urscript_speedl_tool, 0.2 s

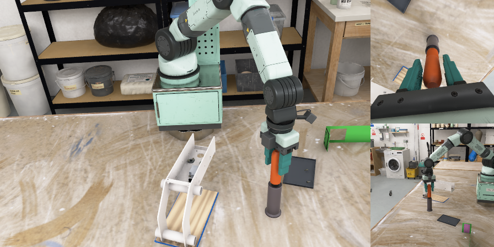R 202 636 760, 0 100 1, 48 1 -88, 44. Camera 1579, -4 54 84, 100 8 0

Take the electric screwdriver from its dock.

speedl(in_tool([0.000, 0.001, 0.021, 0.00, 0.00, 0.00]), a=5)
rq_move(137)
